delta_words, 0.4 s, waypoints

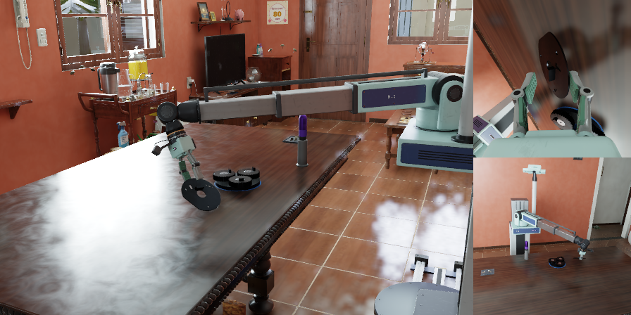R -151 491 1459, 35 87 -34, -61 49 62, 53. Base. Camera 578, -1 28 96, 100 2 0

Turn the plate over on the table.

R left 6 down 23 away 7 tipaway 2 ccw 3 tipleft 2 open 8 B500500500
